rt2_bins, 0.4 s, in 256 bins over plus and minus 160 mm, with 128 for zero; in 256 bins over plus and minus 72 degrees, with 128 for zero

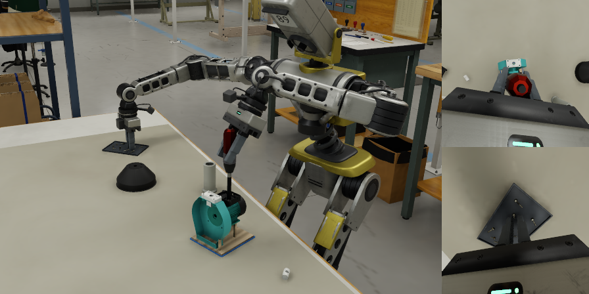R 356 -592 15, -1 0 -100, 18 98 0, 10. L 513 103 245, 49 -13 -86, -26 -97 0, 30. Base. Camera 1278 920 724, -62 -68 -38, -74 67 1

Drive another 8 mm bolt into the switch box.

0 128 128 128 128 128 128 232 128 127 126 128 128 128 208 128 128 128
